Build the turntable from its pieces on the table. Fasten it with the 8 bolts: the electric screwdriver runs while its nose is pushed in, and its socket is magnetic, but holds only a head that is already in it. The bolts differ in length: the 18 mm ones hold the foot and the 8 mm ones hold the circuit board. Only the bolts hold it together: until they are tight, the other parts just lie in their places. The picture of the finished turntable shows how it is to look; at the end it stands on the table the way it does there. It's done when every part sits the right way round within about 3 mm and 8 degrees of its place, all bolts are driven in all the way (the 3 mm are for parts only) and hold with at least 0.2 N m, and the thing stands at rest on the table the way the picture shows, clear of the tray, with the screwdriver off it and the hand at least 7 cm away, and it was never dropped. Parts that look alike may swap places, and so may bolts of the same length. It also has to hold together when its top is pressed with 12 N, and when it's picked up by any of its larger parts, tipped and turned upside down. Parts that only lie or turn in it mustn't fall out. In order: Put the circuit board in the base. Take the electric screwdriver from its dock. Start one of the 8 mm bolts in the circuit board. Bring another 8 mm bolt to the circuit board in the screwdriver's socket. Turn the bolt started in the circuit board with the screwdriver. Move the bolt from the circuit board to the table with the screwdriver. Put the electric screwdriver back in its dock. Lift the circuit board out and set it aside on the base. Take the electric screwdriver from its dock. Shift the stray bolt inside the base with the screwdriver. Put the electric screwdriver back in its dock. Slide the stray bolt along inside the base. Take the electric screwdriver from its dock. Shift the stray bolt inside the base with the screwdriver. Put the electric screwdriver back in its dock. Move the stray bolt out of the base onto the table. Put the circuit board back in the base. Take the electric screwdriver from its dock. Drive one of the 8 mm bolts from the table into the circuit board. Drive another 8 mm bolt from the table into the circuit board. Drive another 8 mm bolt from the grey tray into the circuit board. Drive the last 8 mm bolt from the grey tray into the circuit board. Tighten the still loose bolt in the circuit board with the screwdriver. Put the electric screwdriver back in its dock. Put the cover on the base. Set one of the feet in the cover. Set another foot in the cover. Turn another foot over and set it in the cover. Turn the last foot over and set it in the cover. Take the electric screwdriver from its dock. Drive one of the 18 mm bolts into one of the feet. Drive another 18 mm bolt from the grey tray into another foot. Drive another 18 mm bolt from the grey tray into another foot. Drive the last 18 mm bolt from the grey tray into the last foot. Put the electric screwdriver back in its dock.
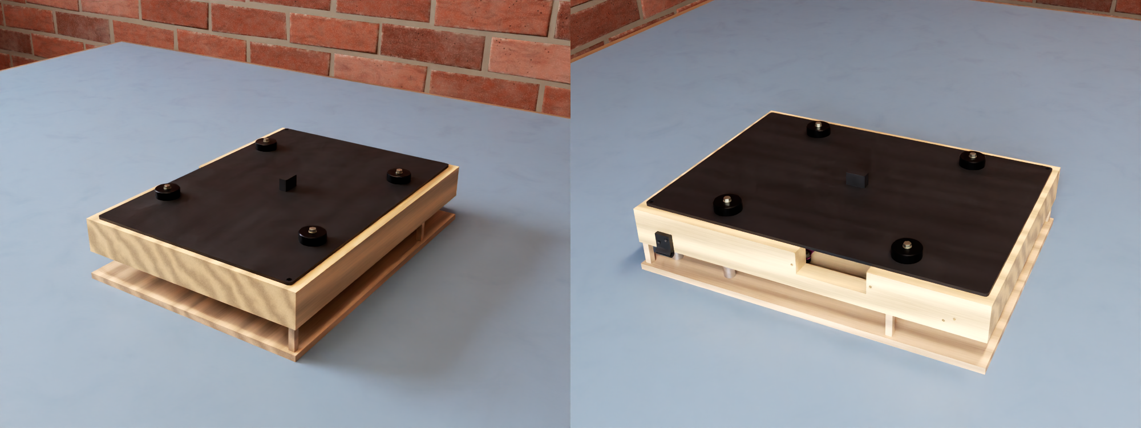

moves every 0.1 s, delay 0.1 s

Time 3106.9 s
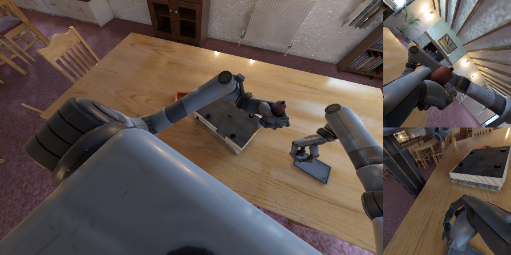C562 R618646283483560422417534544000t518538607i524550609m506544568r487542560e607579240 L565584292510498401401501490000t538442605i524463571m506464570r488468565e454611306 E535562

R485498502486529503500 Li501491486m501492488r500490491
R486497503486529505500 Li501491486m501492488r500490491
R486497503487528507500t501503499 Li501491485m501492488r500490490
R487497503488528508500 Li501491485m501492488r500490490
